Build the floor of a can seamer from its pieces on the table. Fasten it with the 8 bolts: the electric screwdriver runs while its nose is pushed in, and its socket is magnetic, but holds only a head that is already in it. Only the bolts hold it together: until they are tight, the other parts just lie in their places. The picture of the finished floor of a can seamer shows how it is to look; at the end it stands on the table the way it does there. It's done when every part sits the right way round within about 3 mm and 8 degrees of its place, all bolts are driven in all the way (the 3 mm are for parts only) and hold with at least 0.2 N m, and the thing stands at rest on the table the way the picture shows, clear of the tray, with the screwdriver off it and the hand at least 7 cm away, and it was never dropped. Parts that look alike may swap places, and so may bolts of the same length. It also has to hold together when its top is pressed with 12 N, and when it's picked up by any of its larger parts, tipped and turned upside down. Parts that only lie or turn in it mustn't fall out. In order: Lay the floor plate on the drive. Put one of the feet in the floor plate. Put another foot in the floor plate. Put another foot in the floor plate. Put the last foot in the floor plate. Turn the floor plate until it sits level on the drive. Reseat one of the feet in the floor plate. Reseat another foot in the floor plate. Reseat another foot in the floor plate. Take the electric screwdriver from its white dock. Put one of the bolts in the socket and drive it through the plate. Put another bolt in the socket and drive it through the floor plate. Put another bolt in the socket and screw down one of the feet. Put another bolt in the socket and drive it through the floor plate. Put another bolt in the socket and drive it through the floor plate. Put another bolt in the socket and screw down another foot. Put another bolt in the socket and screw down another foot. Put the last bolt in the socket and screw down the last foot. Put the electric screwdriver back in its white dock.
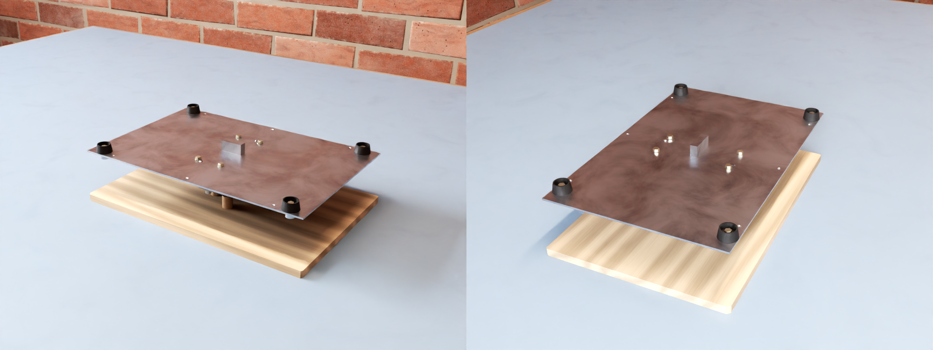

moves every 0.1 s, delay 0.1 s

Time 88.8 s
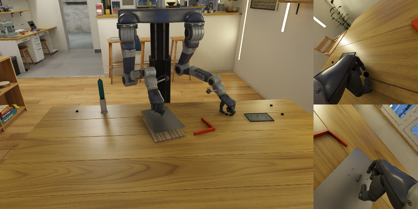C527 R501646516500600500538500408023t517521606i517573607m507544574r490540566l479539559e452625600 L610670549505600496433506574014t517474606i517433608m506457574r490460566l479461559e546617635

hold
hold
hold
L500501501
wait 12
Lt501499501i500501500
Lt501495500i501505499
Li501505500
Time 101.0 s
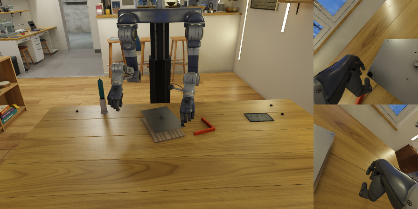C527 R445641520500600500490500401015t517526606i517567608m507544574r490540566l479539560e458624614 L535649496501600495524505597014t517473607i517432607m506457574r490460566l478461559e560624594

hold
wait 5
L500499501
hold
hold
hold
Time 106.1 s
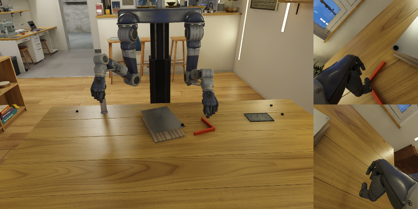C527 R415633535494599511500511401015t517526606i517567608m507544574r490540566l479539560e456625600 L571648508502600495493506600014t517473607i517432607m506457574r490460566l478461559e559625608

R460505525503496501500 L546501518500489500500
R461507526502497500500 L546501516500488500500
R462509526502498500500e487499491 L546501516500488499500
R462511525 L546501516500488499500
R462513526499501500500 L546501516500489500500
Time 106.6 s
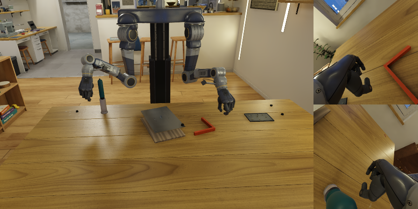C527 R393638548493599514505514401015t517526606i517567608m507544574r490540566l479539560e449624594 L597648517503600495471506596014t517473607i517432607m506457574r490460566l478461559e557625609

R463515526497502500500 L547501516500489500500
R463516526496504499500 L547502517501488500500
R464517526495506499500 L546502517500488500500
R464518526493508499500 L546501516500488500500
R464519527492510498500 L546501516500488500500
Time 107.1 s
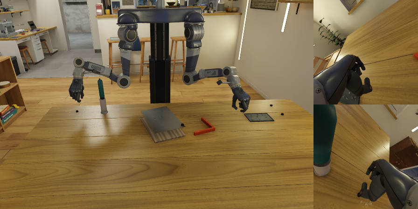C527 R373647562496600506496505400015t517526606i517567608m507544574r490540566l479539560e442623591 L622649525503600496451505587014t517473607i517432607m506457574r490460566l478461559e559625602

R467520524492510498500 L546501516500489500500
R475524519493508499500 L547501517500489499500
R484526512495506500500 L547502517500488499500
R493524506498503500500 L547502517500488500500
R499517502 L547501516500488500500
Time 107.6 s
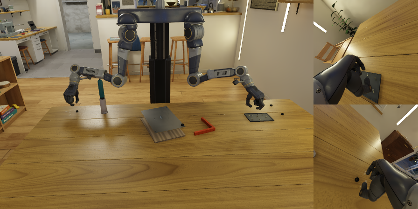C527 R361660570499600495483495402015t517526606i517567608m507544574r490540566l479539560e436622590 L648650534504600497433505574014t517473607i517432607m506457574r490460566l478461559e567623592

R501508501 L547501516500488499500
L547501516500488499500
L546501516500489500500
L546500516500489500500
L546501517500488499500
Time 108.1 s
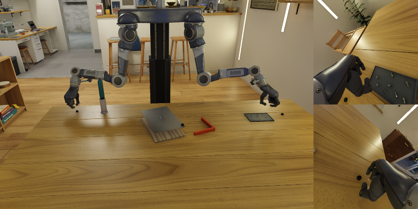C527 R361662570499600495483495402015t517526606i517567608m507544574r490540566l479539560e437622590 L674651542503600498419504558014t517473607i517432607m506457574r490460566l478461559e580618581

L546501517500488499500
L545502516500488499500
L541506515500489499500
L533514512500492499500
L522519508500495499500
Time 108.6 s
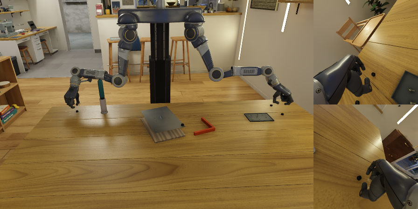C527 R361662570499600495483495402015t517526606i517567608m507544574r490540566l479539560e437622590 L697655550504600499409504541014t517473607i517432607m506457574r490460566l478461559e596609577

R500500501 L509521504500497499500
L501517501
L498509501
hold
hold
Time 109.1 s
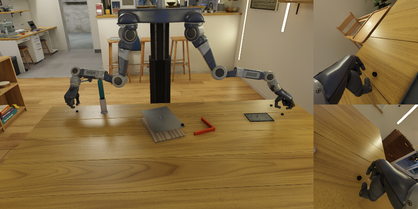C527 R361662570499600495483495402015t517526606i517567608m507544574r490540566l479539560e437622590 L699662551505600499408505538014t517473607i517432607m506457574r490460566l478461559e598609578

hold
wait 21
R498500500
R493500495
R486500488
R478500481
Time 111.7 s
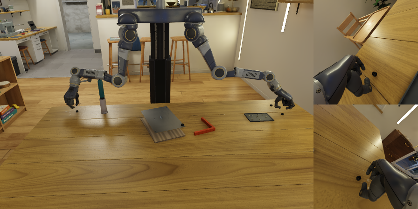C527 R359662568499600495483495402015t517526606i517567608m507544574r490540566l479539560e434621589 L699662551505600499408505538014t517473607i517432607m506457574r490460566l478461559e597609578

R472500477
R471500476
R474500477
R480499482
R486499488
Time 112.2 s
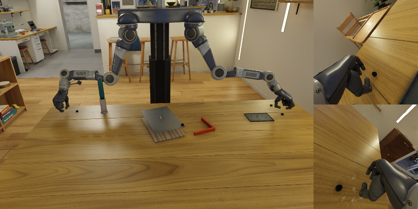C527 R346662556499600495483495401015t517526606i517567608m507544574r490540566l479539560e421615584 L699662551505600499408505538014t517473607i517432607m506457574r490460566l478461559e597609578

R493499495
hold
R500500501
hold
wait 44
R502500502
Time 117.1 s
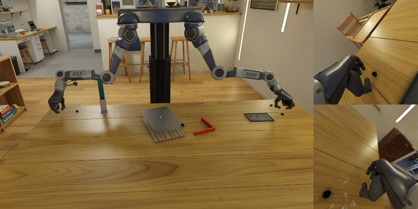C527 R343662553499600495483495402015t517526606i517567608m507544574r490540566l479539560e420614583 L699662551505600499408505538014t517473607i517432607m506457574r490460566l478461559e597609578

R510503507
R519506514
R528508521
R534509525
R534510525
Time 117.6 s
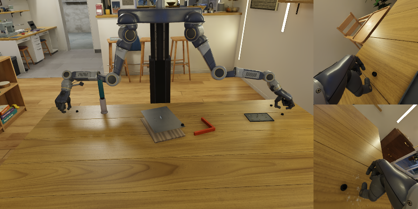C527 R354665561498600495483495402015t517526606i517567608m507544574r490540566l479539560e431620588 L699662551505600499408505538014t517473607i517432607m506457574r490460566l478461559e597609578

R529510521
R518511513
R507512506
R501508502
hold
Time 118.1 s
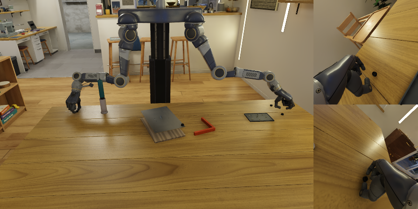C527 R363670567498600495483495402015t517526606i517567608m507544574r490540566l479539560e440623591 L699662551505600499408505538014t517473607i517432607m506457574r490460566l478461559e597609578

hold
hold
hold
Rt501500501
hold
hold
Rt501500501
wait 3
Rt500503501i500497500
Rt500505500i500495500
Ri500495500
Ri501495500
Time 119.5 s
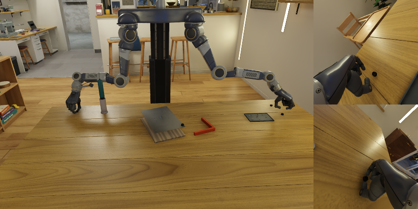C527 R363670568499600495483495402010t517529606i518564608m507544574r490540566l479539560e440623591 L699662551505600499408505538014t517473607i517432607m506457574r490460566l478461559e597609578

Ri501495500
Rt501502500i501495500
Rt500502500i500495500
Rt501499500i500499499
Rt500501499i500498498m500500498r500500498l500500498
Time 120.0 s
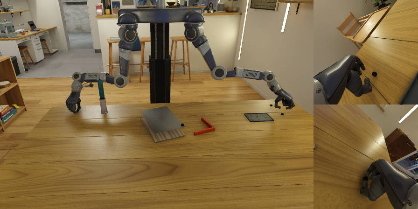C527 R363670567499600495483495402005t517531606i518559608m507544574r490540566l479539560e440623591 L699662551505600499408505538014t517473607i517432607m506457574r490460566l478461559e597609578

Rm500500497r500500497
Rt500502499i500497499m500500497l500500497
R500497501t500502500m500500497r500500497
R500493500m500500497l500501498
R499489500r500501498
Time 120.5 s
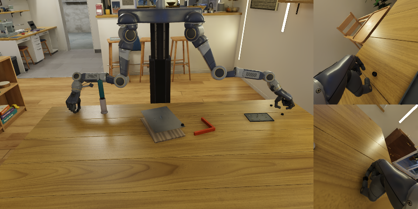C527 R363670568499600495483495402005t517532606i518559608m507544570r490540563l479539557e440623591 L699662551505600499408505538014t517473607i517432607m506457574r490460566l478461559e597609578

R499488501r500501498l500501499
R500492501l500500499
hold
hold
hold
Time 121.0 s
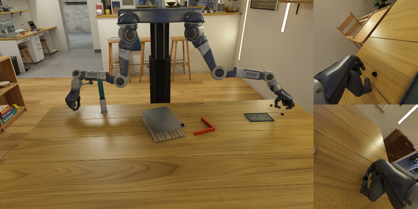C527 R363666567499600495483495402005t517532607i518559608m507544569r490541560l479540555e440623591 L699662551505600499408505538014t517473607i517432607m506457574r490460566l478461559e597609578

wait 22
R501495498
R505484494500499501500
R509473489500498501500
R514465485500497502500
R516460482500497502500
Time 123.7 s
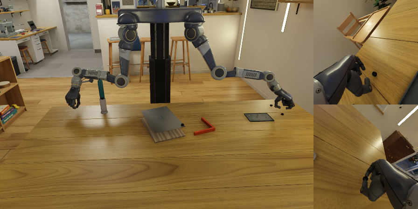C527 R366658564497600495485495401005t517532607i518559608m507544569r490541560l479540555e442623591 L699662551505600499408505538014t517473607i517432607m506457574r490460566l478461559e597609578

R517459481500498502500
R519460480501498502500
R522462480502497503500
R525464480503497504500
R529468479504497505500
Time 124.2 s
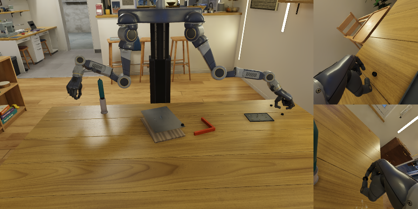C527 R377636553491600498491497400005t517532607i518559608m507544569r490541560l479540555e445624591 L699662551505600499408505538014t517473607i517432607m506457574r490460566l478461559e597609578

R533473479505496506500
R537479479507496507500
R542487480508496507500
R545497482508496507500
R546505485509496506500
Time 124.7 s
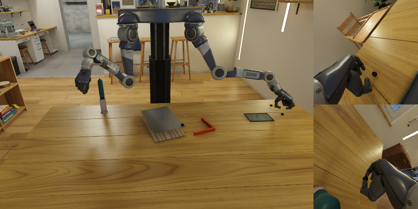C527 R397624541478597509497509400004t517532607i518559608m507544569r490541560l479540555e451625595 L699662551505600499408505538014t517473607i517432607m506457574r490460566l478461559e597609578

R545512488509496505500
R544517490507496504500
R544520492506496503500
R543521495505496501500
R542522496504495500500
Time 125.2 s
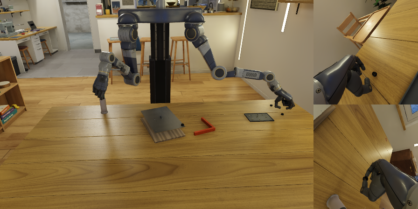C527 R422632536469593521503523403004t517532607i518559608m507544569r490541560l479540555e457624607 L699662551505600499408505538014t517473607i517432607m506457574r490460566l478461559e597609578

R542522498503495498500
R542521499501495497500
R543518501499495495500
R544515503497494493500
R545512503494493490500
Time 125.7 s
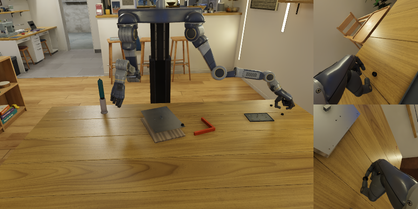C527 R446643535471594521513525404004t517532607i518559608m507544568r490541560l479540555e457623618 L699662551505600499408505538014t517473607i517432607m506457574r490460566l478461559e597609578

R546508503491493488500
R545504503489492486500
R543501504488492485500e506487533
R536503505489493486500
R523511504492496491500
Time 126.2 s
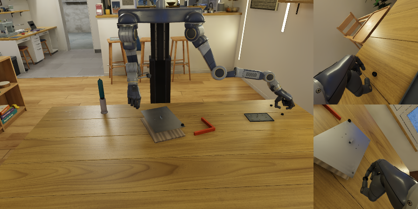C527 R471647535493600501530503405004t517532607i518559608m507544568r490541560l479540555e459617634 L699662551505600499408505538014t517473607i517432607m506457574r490460566l478461559e597609578

R510516502495498495500 L499499500
R502514500
R499509500
hold
hold
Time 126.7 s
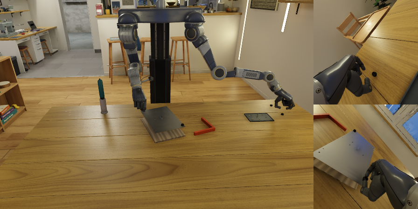C527 R476653535499600495533495406004t517532607i518559608m507544568r490541560l479540555e460614638 L699662551505600499408505538014t517473607i517432607m506457574r490460566l478461559e597609578

hold
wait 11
R500501501
R499504501501500501500
R499506501501500502500
R499505500
